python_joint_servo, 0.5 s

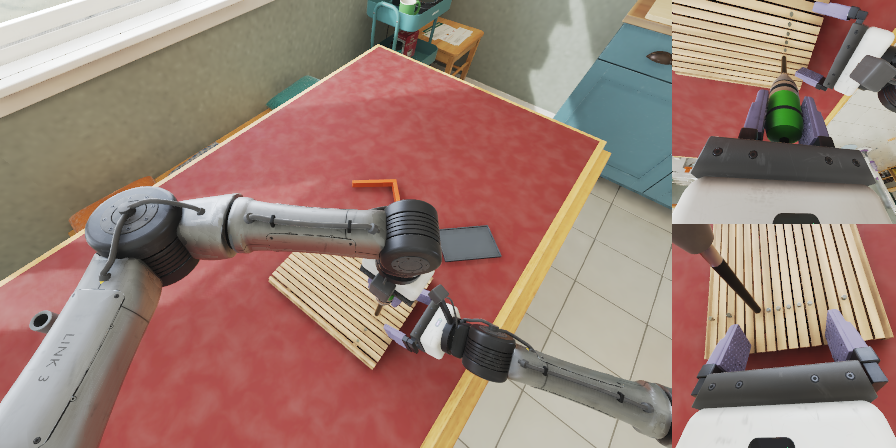R joints 32 60 -74 125 14 -24 -141, 404 -150 48, 54 66 -53, 78 -63 0, 94. L joints 83 5 -89 101 84 -92 57, 407 -92 195, -1 0 -100, -63 -77 0, 37. Torso joints 388. Base. Head 0 58. Camera 229 0 683, 54 0 -84, 0 -100 0
right.servo_j([0.566, 1.040, -1.296, 2.182, 0.242, -0.422, -2.463])
right.gripper.move(0.094)
left.servo_j([1.452, 0.083, -1.552, 1.769, 1.461, -1.607, 0.998])
left.gripper.move(0.037)
torso.move(0.388)
base.move(0.000, 0.000, 0.000)
head.move(-0.004, 1.006)

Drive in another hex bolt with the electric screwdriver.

right.servo_j([0.565, 1.039, -1.297, 2.182, 0.242, -0.424, -2.463])
left.servo_j([1.444, 0.086, -1.559, 1.775, 1.450, -1.600, 1.001])
left.gripper.move(0.028)
head.move(-0.007, 1.006)
